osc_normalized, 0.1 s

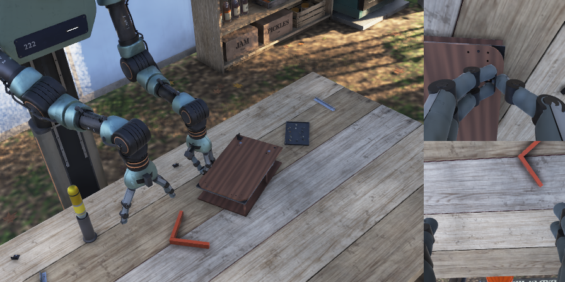R 619 -46 1068, 0 0 -100, 0 100 0, 126, tips 0 -75 146, 12 74 147, -12 74 147. L 447 259 896, 0 0 -100, -93 -36 0, 0, tips 0 9 145, 12 -6 147, -12 -6 147. Base. Camera 1483 -428 2012, -63 45 -63, 63 77 -8

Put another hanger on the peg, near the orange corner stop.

[0.000, 0.000, 0.000, 0.000, 0.000, 0.000, -1.00, 0.000, 0.000, 0.000, 0.000, 0.000, 0.000, 0.000, 0.000, 0.000, 0.000, 0.000, 0.000, 0.000, 0.000, 0.000, 1.00, 0.000, 0.000, 0.000, 0.000, 0.000, 0.000, 0.000, 0.000, 0.000, 0.000, 0.000, 0.000]
